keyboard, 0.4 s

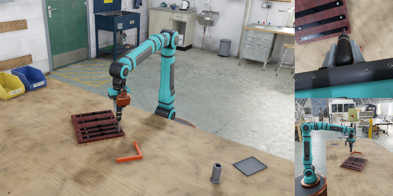R -126 681 1289, 0 100 0, 93 0 37, 32. Base. Camera 858, 2 43 90, 100 -5 0

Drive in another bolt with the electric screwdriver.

> f3 x32
